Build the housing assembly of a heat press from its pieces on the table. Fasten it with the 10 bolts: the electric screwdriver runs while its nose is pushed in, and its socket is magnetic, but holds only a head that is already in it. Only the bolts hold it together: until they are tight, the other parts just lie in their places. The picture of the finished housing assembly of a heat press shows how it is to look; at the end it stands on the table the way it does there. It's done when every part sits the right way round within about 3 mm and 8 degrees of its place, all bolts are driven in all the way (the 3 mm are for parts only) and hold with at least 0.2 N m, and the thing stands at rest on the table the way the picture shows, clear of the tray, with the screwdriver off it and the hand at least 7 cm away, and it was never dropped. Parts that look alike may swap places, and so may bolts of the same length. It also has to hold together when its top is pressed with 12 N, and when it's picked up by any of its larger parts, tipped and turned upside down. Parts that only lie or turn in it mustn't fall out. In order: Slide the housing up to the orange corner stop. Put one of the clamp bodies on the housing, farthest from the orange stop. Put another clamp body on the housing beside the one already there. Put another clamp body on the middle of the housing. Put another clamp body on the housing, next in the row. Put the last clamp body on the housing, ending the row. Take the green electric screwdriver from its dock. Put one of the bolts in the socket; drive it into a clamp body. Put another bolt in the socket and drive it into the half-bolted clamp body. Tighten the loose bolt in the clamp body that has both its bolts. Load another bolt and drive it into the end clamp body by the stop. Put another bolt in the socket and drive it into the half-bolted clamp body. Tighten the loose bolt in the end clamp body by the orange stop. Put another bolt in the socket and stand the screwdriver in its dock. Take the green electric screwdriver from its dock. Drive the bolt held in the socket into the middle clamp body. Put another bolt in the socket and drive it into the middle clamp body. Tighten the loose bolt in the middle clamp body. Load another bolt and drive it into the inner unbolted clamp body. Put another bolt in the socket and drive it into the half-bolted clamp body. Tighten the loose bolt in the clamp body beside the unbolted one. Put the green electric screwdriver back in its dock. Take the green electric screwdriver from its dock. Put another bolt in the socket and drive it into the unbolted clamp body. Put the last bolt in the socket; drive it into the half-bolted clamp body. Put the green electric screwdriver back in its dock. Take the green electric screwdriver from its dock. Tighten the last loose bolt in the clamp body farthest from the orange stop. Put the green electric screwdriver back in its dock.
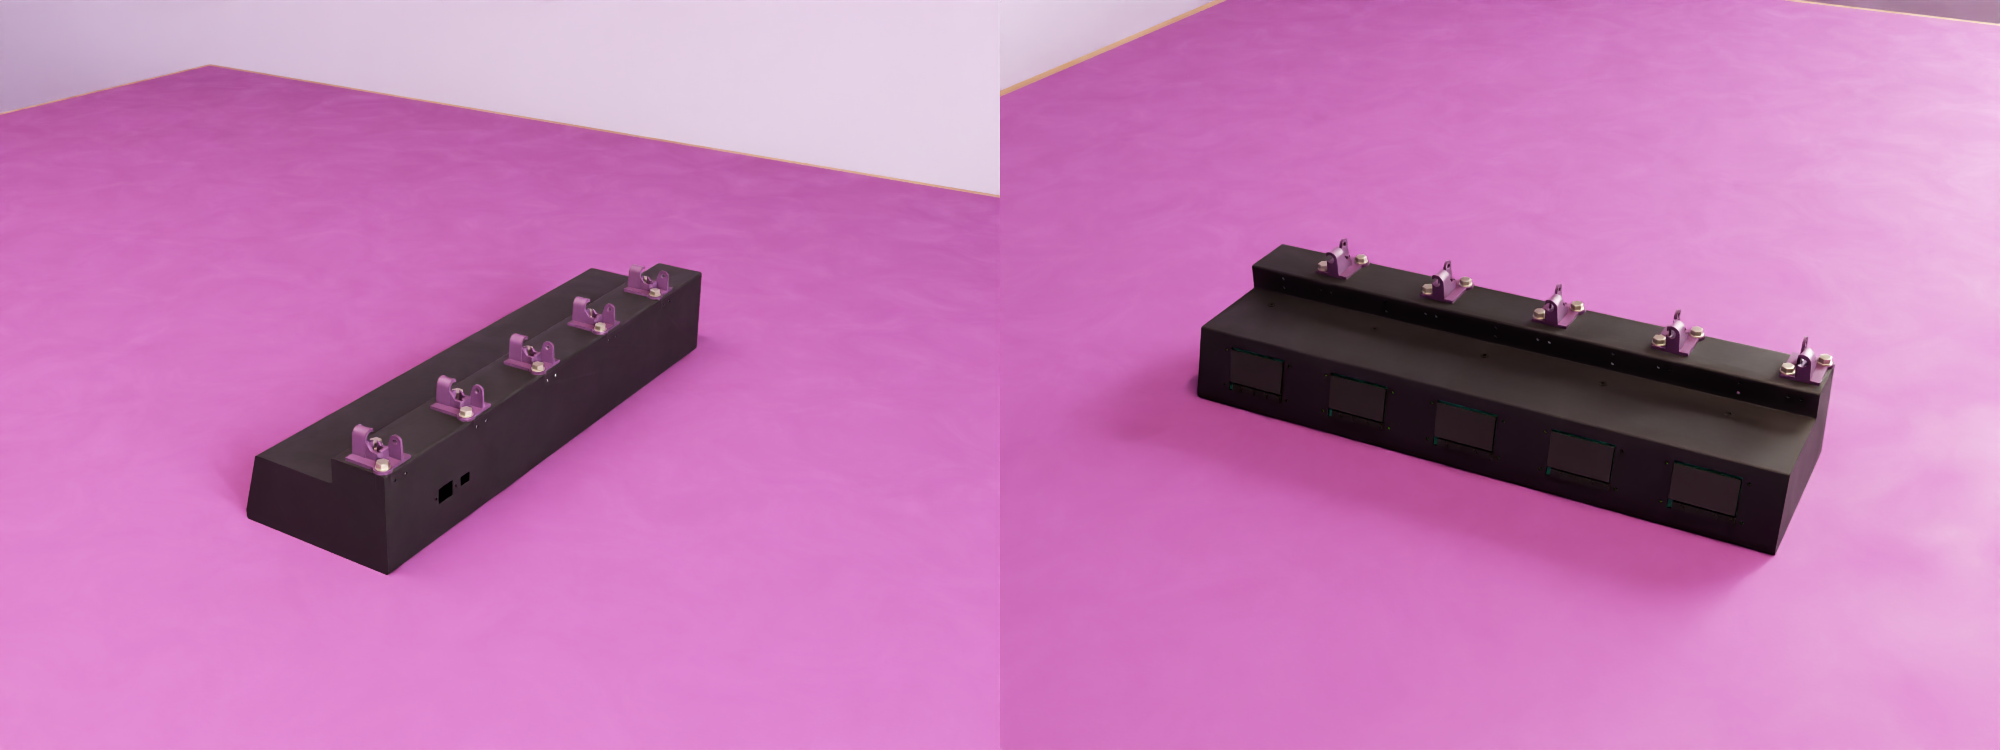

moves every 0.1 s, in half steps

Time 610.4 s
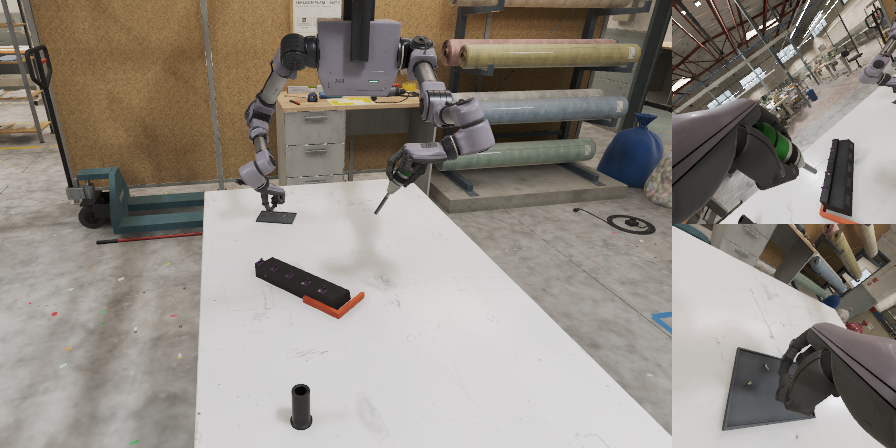C527 R443704673510599498554497584000t515541608i521550609m505545563r488543556l472540551e425622723 L545615539453588504588548499029t515476624i522432625m505433625r488457556l472460551e581584613

R504478498t500499500i500502500m500498507r500498506l501498505 Li500517495m499517493
R507460498t500495500i501506500m500500508r500499507l500499506 Lt504465487i500517495
R508446497t500495501i501507501m500500506r500500507l500499505 Lt504466487i500516495m499516493
R508440494m500500505r500499505l500499504 Lt504467488i500516495m499515494
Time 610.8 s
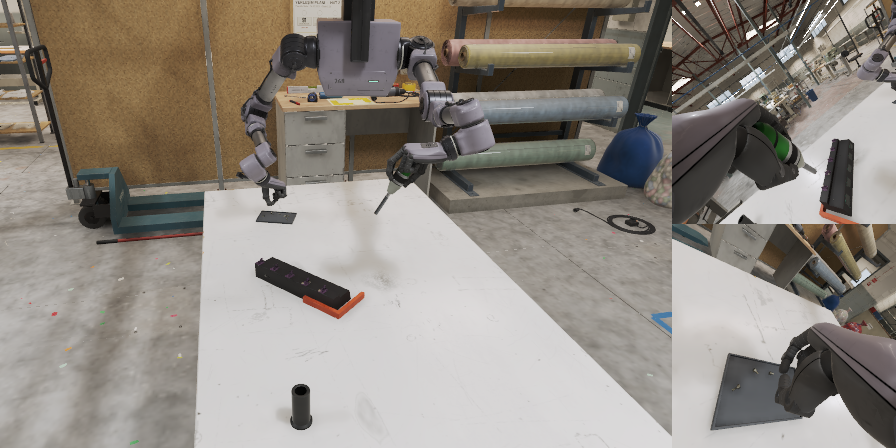C527 R444696673510599497554497584000t515538608i522555609m505544571r489541563l473539557e420618724 L545615539453588504588548499029t514476624i522432625m505433625r488457556l472460551e581584613

R507442493i500502500 Lt504468488i500515495m499515494
R507452493 Lt504468489i500515496m499515494
R504468493 Li500515496m499515495
R503484497 Li500515496
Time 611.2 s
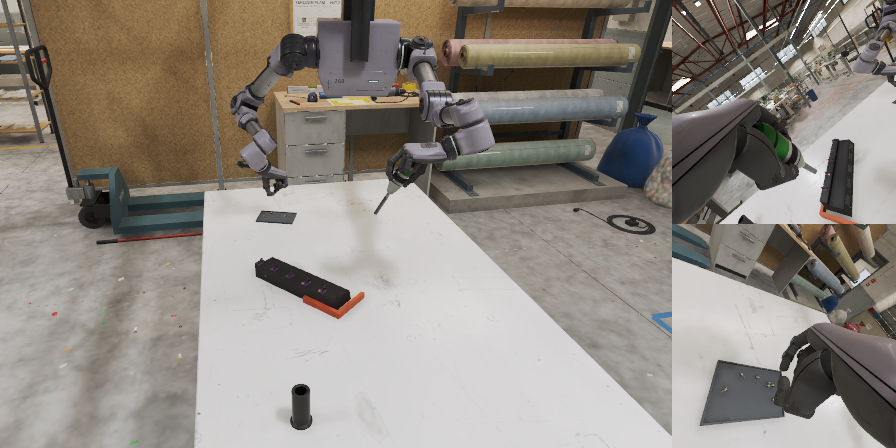C527 R445685672510599497554497584000t515536609i522557609m505544574r489540566l473538559e411611722 L545615539453588504588548499029t515476624i522432625m505432625r488457556l472460551e581584613

Li500515496m499515494
Lt503470490i500514496m499514494
Lt503472490i500513496m499514494
Lt503473492i500513497m499513495
Li500513497m499513495
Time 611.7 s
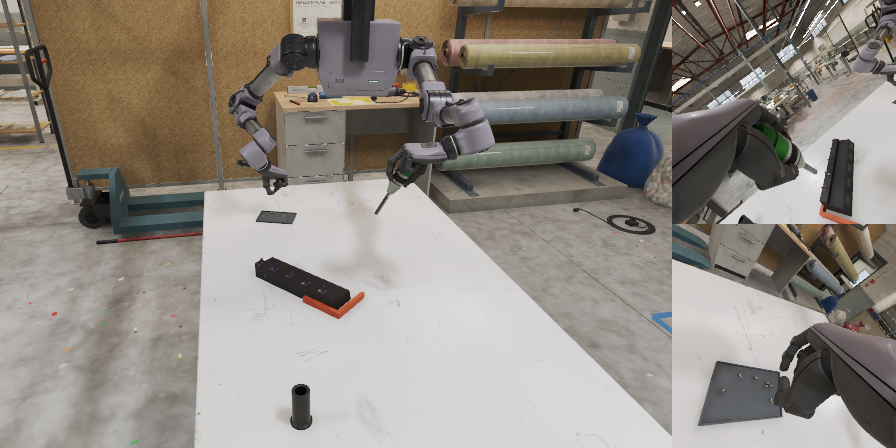C527 R446685672510599498554497584000t515536609i522557609m505544574r489540566l473538559e410610722 L545615539453588504588548499029t514476624i522432625m505433626r488457556l472460551e581584613

Lt504468489i500515496m499515494
Li500514496m499514494
Lt504469490i500514496m499514495
Lt503470490i500514496m499514495
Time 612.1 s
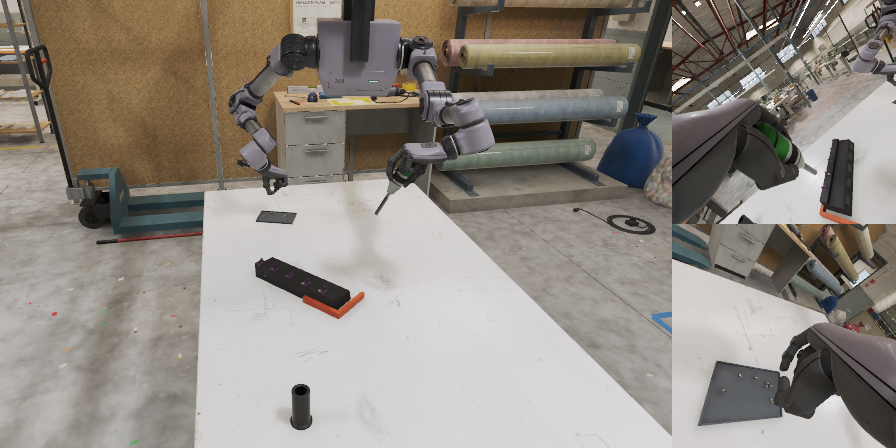C527 R446685672510599498554497584000t515536609i522557609m505544574r489540566l473538559e410610722 L545615539453588504588548499029t514476624i522432626m505433626r488457556l472460551e581584613

Li500514496m499514495
Li500513496m499514494
Lt504471490i500513496m499513494
Li500513496m499513494
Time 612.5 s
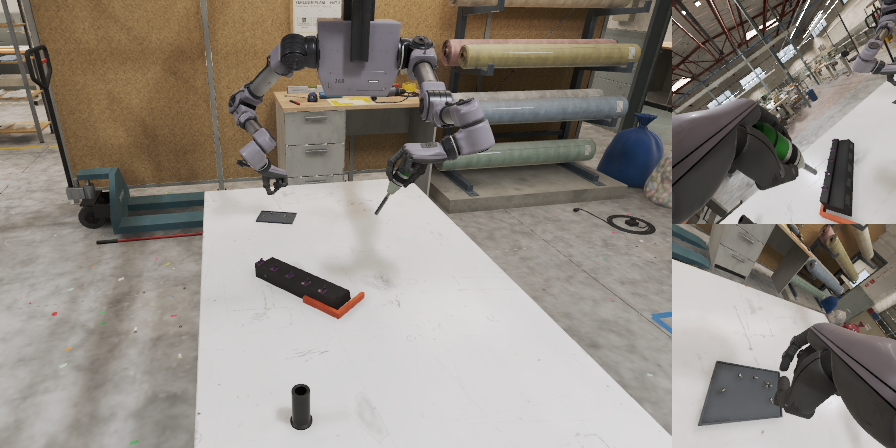C527 R446685672510599498554497584000t515536609i522557609m505544574r489540566l473538559e410610722 L545615539453588504588548499029t514477624i522432626m505433626r488457556l472460551e581584613

Lt504470490i500513496m499514495
Lt504467488i500515495m499515494
Lt504466487i500516495
Li500516495m499516493
Lt504466487i500516495m499516493
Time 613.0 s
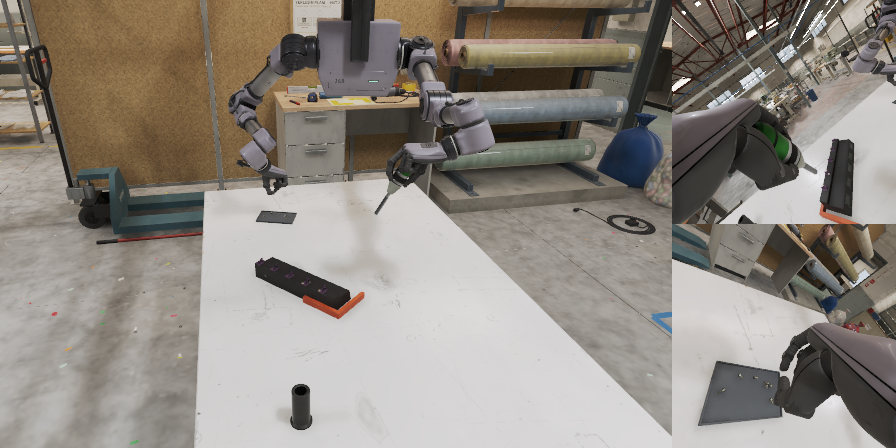C527 R446685672510599498554497584000t515536609i522557609m505544574r489540566l473538559e410610722 L545615539453588504588548499029t515476624i522432625m505433625r488457556l472460551e581584613

Li500516495m499516493
Li500516495m499516493
Lt504467488i500516495
Lt504468489i500515496m499515494
Lt504469489i500514496m499514494
Lt503470490i500514496m499514495
Lt503471490i500514496m499514495
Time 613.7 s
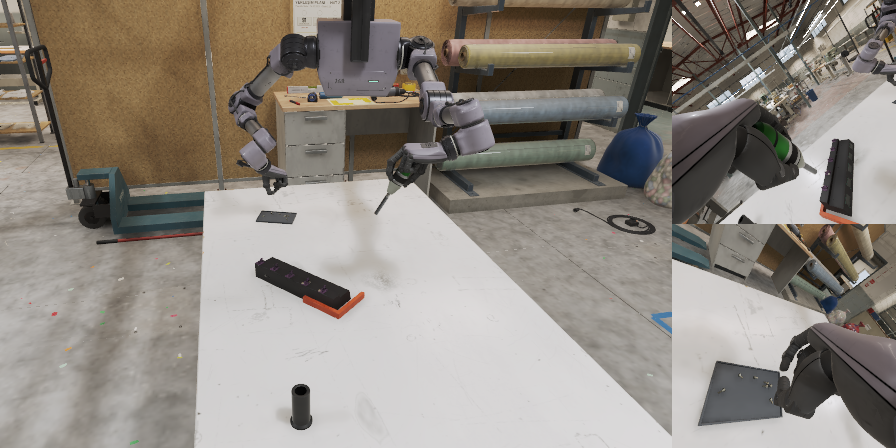C527 R446685672510599498554497584000t515536609i522557609m505544574r489540566l473538559e410610722 L545615539453588504588548499029t515476624i522432625m505432626r488457556l472460551e581584613

Lt503472491i500513496m499513495
Li500513496m499513495
Lt503473492i500513497m499513495
Lt503473491i500513497m499513495
Lt503472491i500513497m499513495
Li500513496m499513495
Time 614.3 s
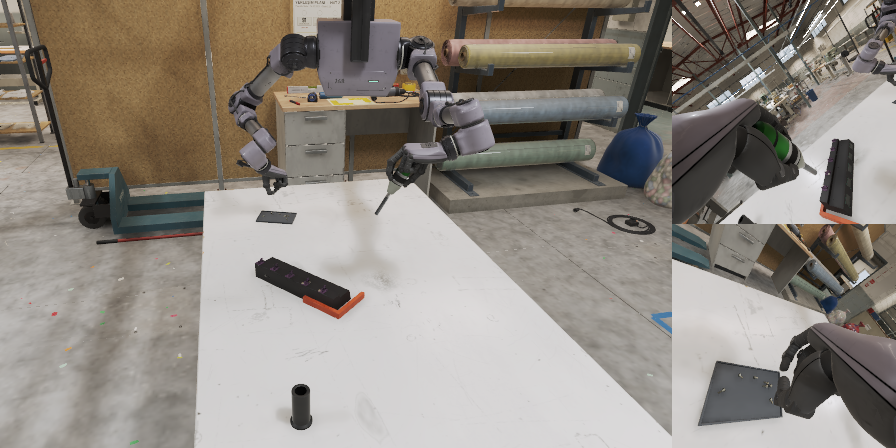C527 R446685672510599498554497584000t515536609i522557609m505544574r489540566l473538559e410610722 L545615539453588504588548499029t515476624i522432626m505432626r488457556l472460551e581584613

Lt503469489i500515495m499515494
Lt504468489i500515495m499515494
Lt504467488i500516495m499516493
Lt504465487i500517495m499517493
Li500517495m499517493
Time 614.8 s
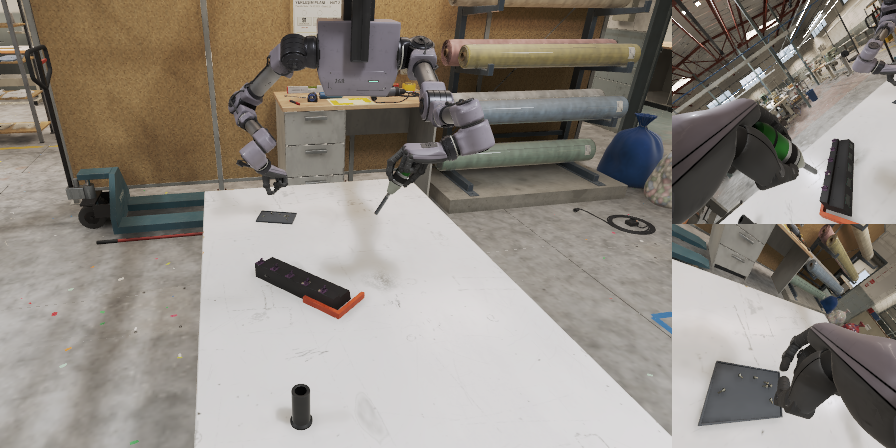C527 R446685672510599498554497584000t515536609i522557609m505544574r489540566l473538559e410610722 L545615539453588504588548499029t515476624i522432625m505433625r488457556l472460551e581584613

Lt504464486i500517495m499517493
Lt504465487i500517495m499517493
Li500516495m499516493
Lt505466487i500516495m499516493
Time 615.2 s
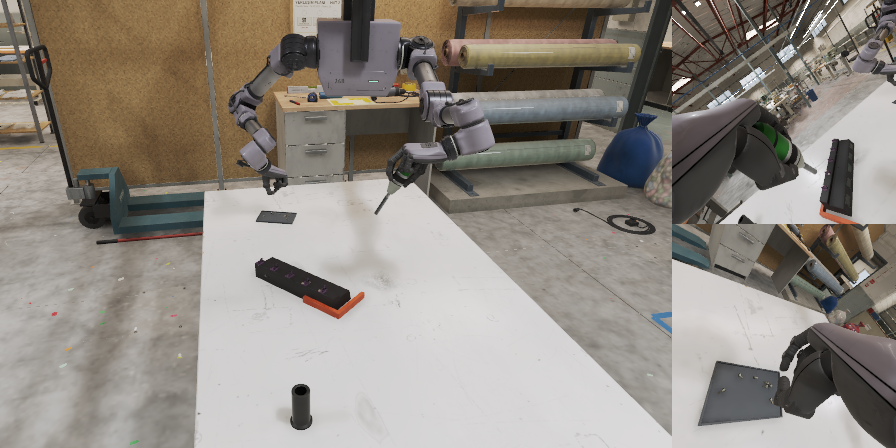C527 R446685672510599498554497584000t515536609i522557609m505544574r489540566l473538559e410610722 L545615539453588504588548499029t514476624i522432625m505433625r488457556l472460551e581584613

Lt504468489i500515496m499515494
Lt504469489i500514496m499515494
Lt504470490i500514496m499514494
Li500514496m499514494
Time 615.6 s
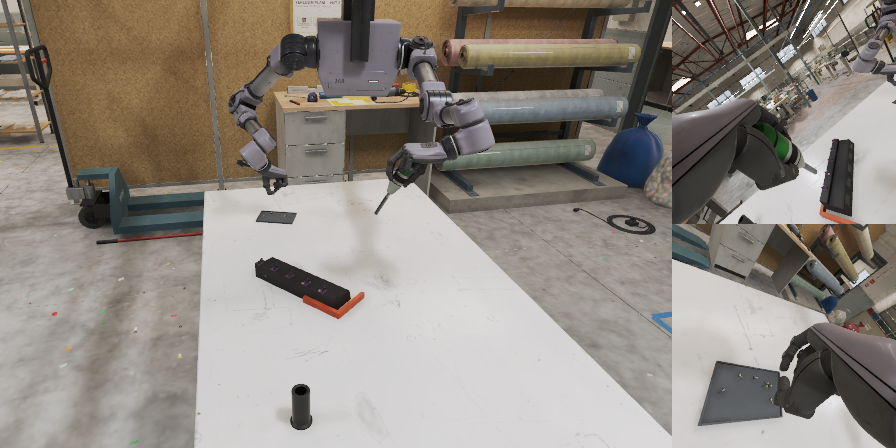C527 R446685672510599498554497584000t515536609i522557609m505544574r489540566l473538559e410610722 L545615539453588504588548499029t515476624i522432625m505433625r488457556l472460551e581584613

Lt504471490i500514496m499514494
Li500513496m499513495
Li500513496m499513495
Lt503468489i500515496m499515494
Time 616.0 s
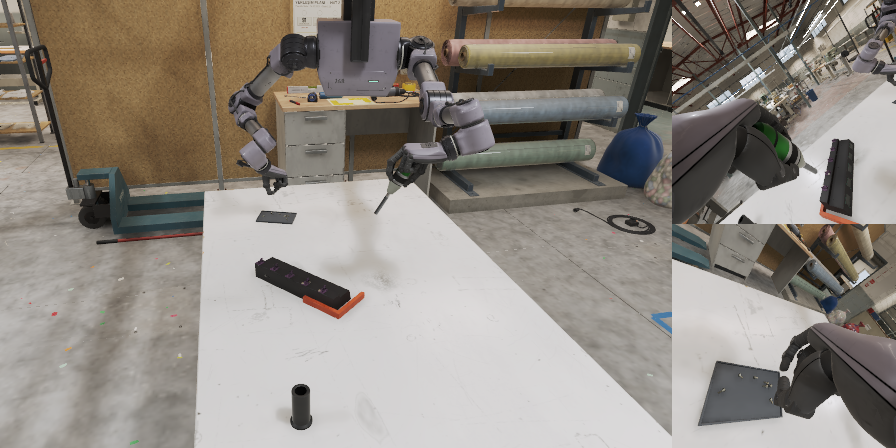C527 R446685672510599498554497584000t515536609i522557609m505544574r489540566l473538559e410610722 L545615539453588504588548499029t515476624i522432625m505433625r488457556l472460551e581584613

Lt503466487i500516495
Lt503465487i500516495m499516493
Li500516495m499516493
Lt504467488i500516496m499516494
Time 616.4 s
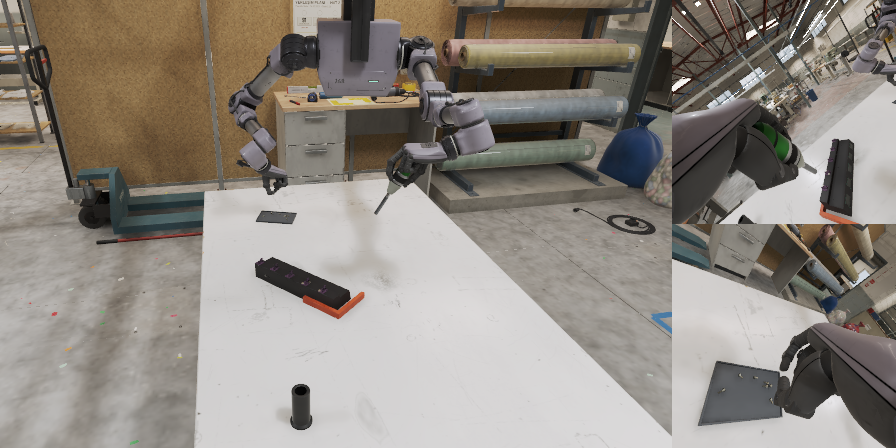C527 R446685672510599498554497584000t515536609i522557609m505544574r489540566l473538559e410610722 L545615539453588504588548499029t514476624i522432625m505433625r488457556l472460551e581584613

Li500515496m499515494
Lt504468489i500515496m499515494
Lt504470490i500514496m499515494
Lt504471490i500514496m499514494
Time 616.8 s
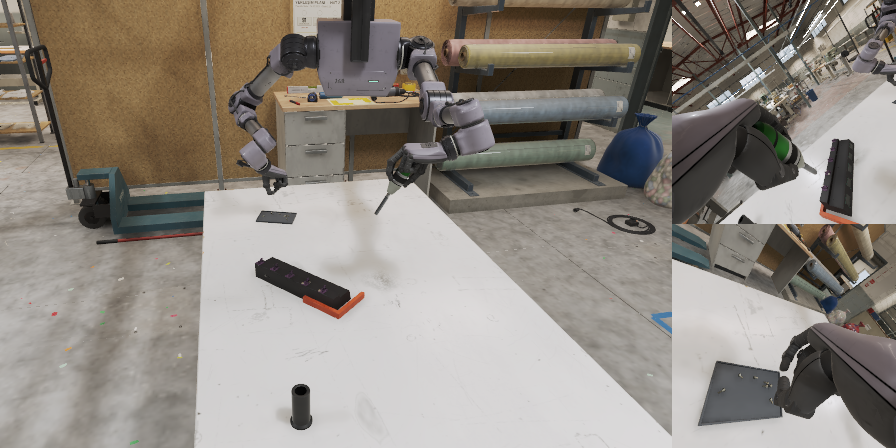C527 R446685672510599498554497584000t515536609i522557609m505544574r489540566l473538559e410610722 L545615539453588504588548499029t515476624i522432626m505432626r488457556l472460551e581584613

Lt504472491i500513496m499513495
Lt503472491i500513496m499513495
Lt503470490i500514496m499514495
Li500514496m499514494
Lt503469489i500514496m499514494
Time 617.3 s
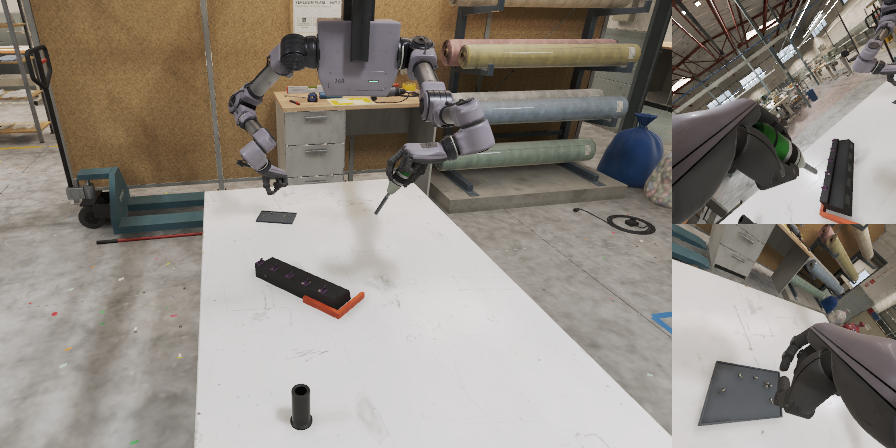C527 R446685672510599498554497584000t515536609i522557609m505544574r489540566l473538559e410610722 L545615539453588504588548499029t515476624i522432625m505433625r488457556l472460551e581584613

Lt503470490i500514496m499514494
Li500514496m499514495
Lt504469489i500514496m499514494
Li500514496m499514494
Lt503470490i500514496m499514494
Lt503469489i500514496m499515494
Lt504468489i500515496m499515494
Lt503469489i500514496m499515494
Li500514496m499514495
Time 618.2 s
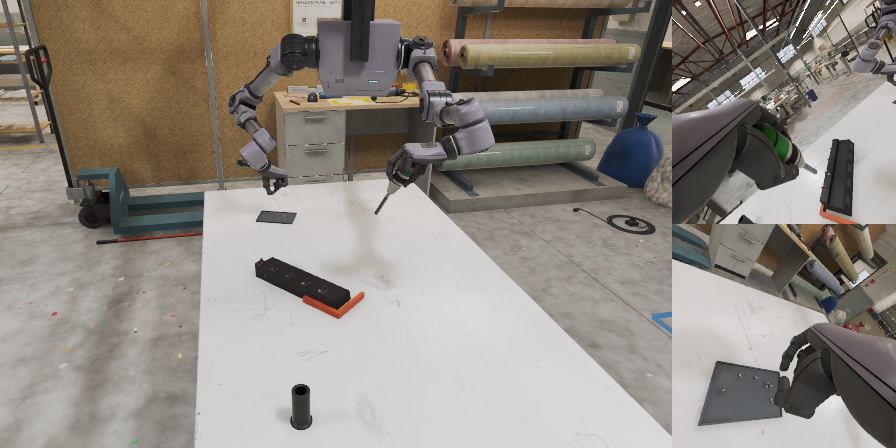C527 R446685672510599498554497584000t515536609i522557609m505544574r489540566l473538559e410610722 L545615539453588504588548499029t515476624i522432625m505433625r488457556l472460551e581584613

Lt503470490i500514496m499514494
Lt503471490i500514496m499514494
Li500513496m499514494
Li500513497m499513495
Lt504469489i500514496m499514494
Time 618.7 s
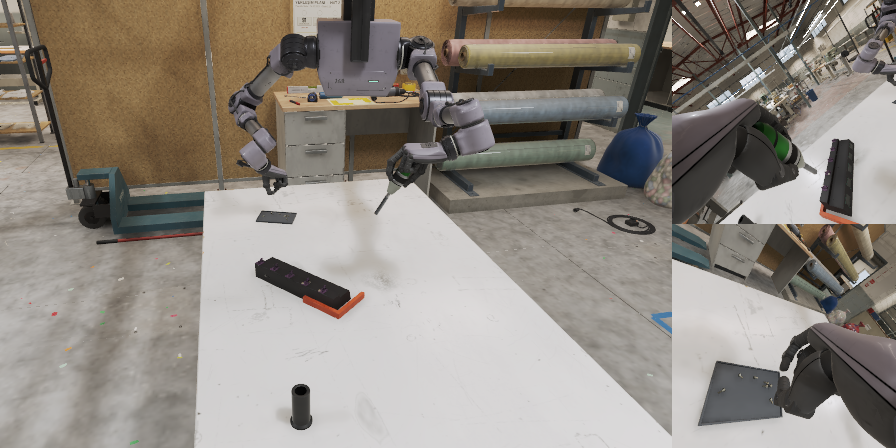C527 R446685672510599498554497584000t515536609i522557609m505544574r489540566l473538559e410610722 L545615539453588504588548499029t514476624i522432625m505432625r488457556l472460551e581584613

Lt504468489i500515496m499515494
Li500515496m499515494
Lt504469489i500514495m499515494
Lt504471490i500514496m499514494
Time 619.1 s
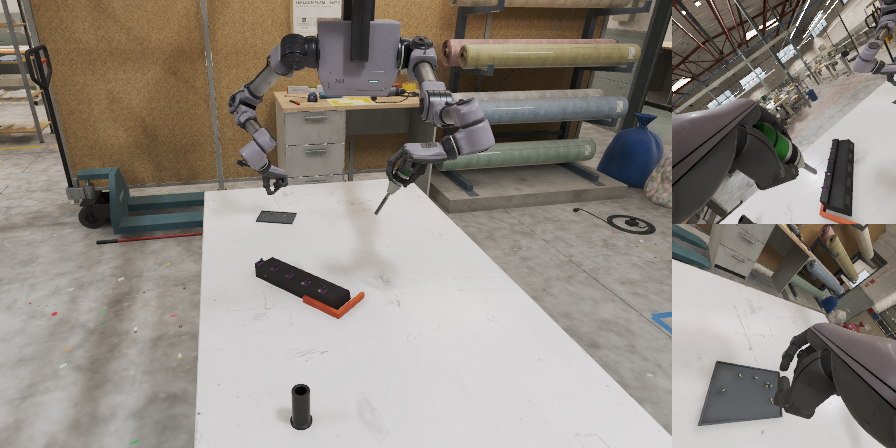C527 R446685672510599498554497584000t515536609i522557609m505544574r489540566l473538559e410610722 L545615539453588504588548499029t515476624i522432625m505433625r488457556l472460551e581584613

Li500513497m499514495
Lt504470490i500514497m499514495
Lt504467488i500516496m499515494
Lt503468488i500516495m499515493
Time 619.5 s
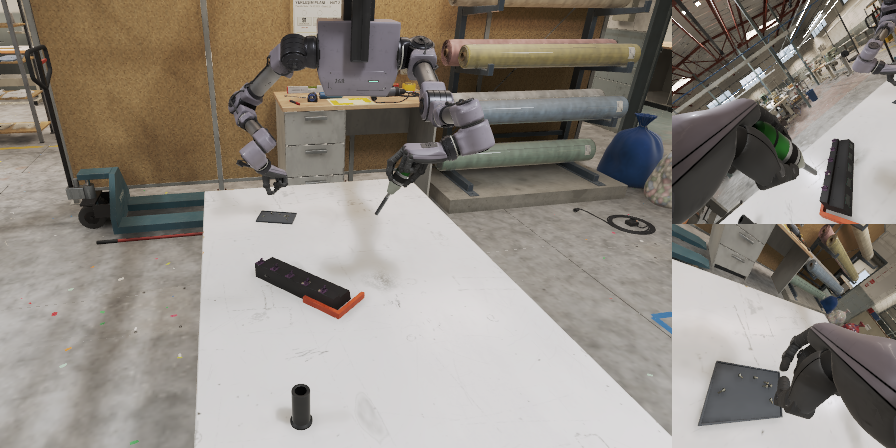C527 R446685672510599498554497584000t515536609i522557609m505544574r489540566l473538559e410610722 L545615539453588504588548499029t515476624i522432626m505432626r488457556l472460551e581584613

Lt503471490i500514495m499514494
Lt503473491i500513496m499513495
Lt503472491i500513496m499513495
Lt503468489i500515496m499515494
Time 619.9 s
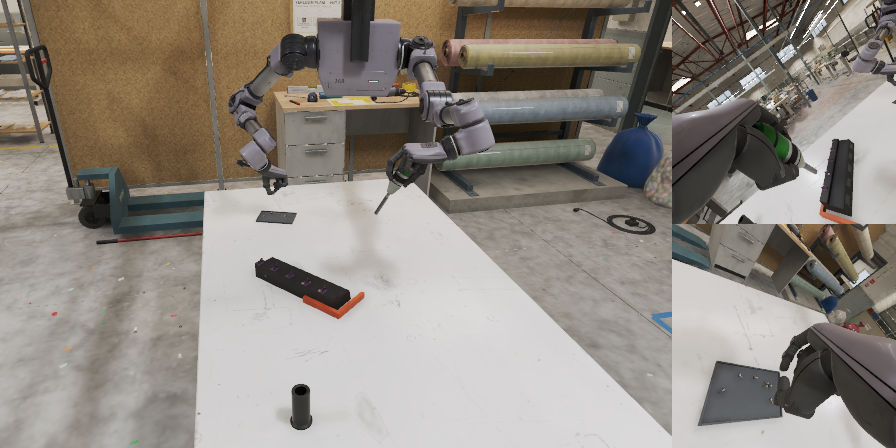C527 R446685672510599498554497584000t515536609i522557609m505544574r489540566l473538559e410610722 L545615539453588504588548499029t515477624i522432625m505433625r488457556l472460551e581584613

Lt504466488i500516496m499515494
Li500516495
Lt504468488i500515495m499515494
Lt503470490i500514496m499514495
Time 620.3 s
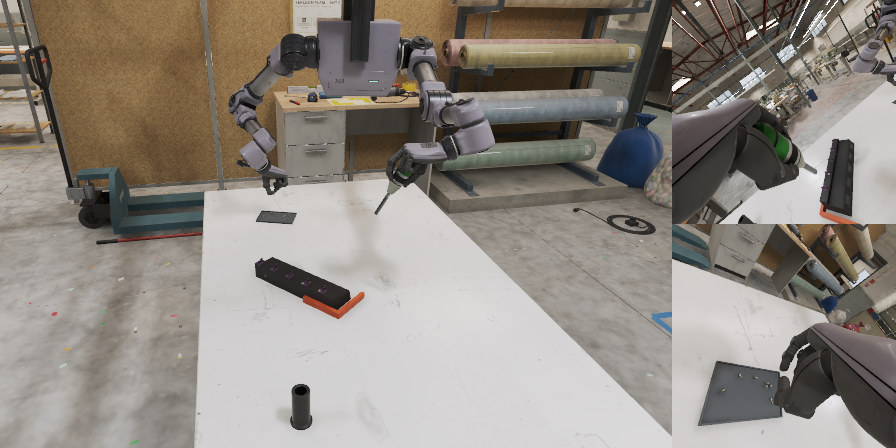C527 R446685672510599498554497584000t515536609i522557609m505544574r489540566l473538559e410610722 L545615539453588504588548499029t515476624i522432625m505433625r488457556l472460551e581584613

Lt503469489i500514496m499514494
Lt504467488i500515496m499515494
Li500515496m499515494
Li500515496m499515494
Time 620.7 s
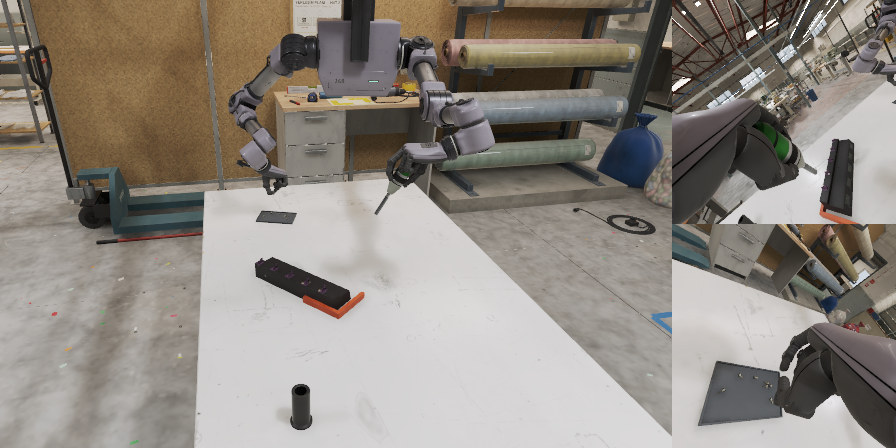C527 R446685672510599498554497584000t515536609i522557609m505544574r489540566l473538559e410610722 L545615539453588504588548499029t515476624i522432626m505432625r488457556l472460551e581584613

Lt504468489i500515496m499515494
Lt504470490i500514496m499514494
Li500514496m499514494
Lt503471491i500513496m499513495
Lt503470490i500514496m499514495
